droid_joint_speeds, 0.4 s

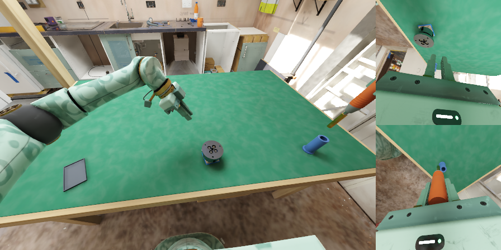R joints 155 77 -122 83 -143 146 64, 428 -561 338, 1 -3 -100, 87 -50 2, 33. L joints 92 17 -77 77 -98 84 107, 534 -51 187, -16 -59 -79, 97 -26 0, 15. Torso joints 251. Base. Camera 182 -9 523, 67 -7 -74, -11 -99 0

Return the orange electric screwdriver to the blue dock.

[-0.42, 0.16, 0.10, -0.22, 0.29, -0.57, 0.05, 1.00, 0.00, 0.00, 0.00, 0.00, 0.00, 0.00, 0.00, 0.87, 0.000, 0.000, 0.000, 0.000]
